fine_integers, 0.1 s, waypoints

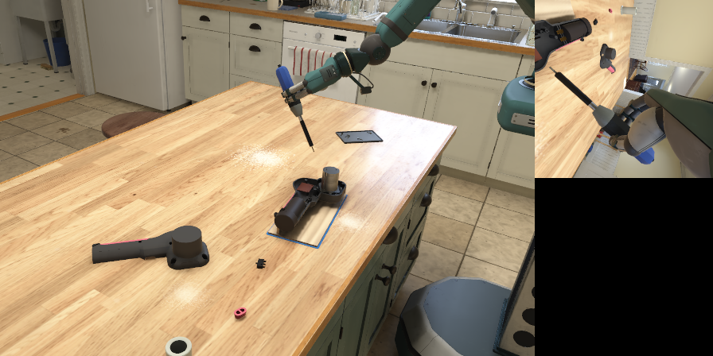R 628 381 271, 82 -9 -56, 11 99 0, 26, tips 16 26 124, 23 67 126, 6 67 125. Base. Camera 85 1429 653, 44 -76 -47, -85 -52 4
62819,38105,27150,1196,21677,-659,2603,1629,2627,12402,2288,6736,12582,584,6723,12488,0,0,0

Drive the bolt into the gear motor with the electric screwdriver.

58316,40456,28526,-226,19658,72,1125,1824,5480,11335,2163,4954,12037,527,5449,11929,2,0,-5
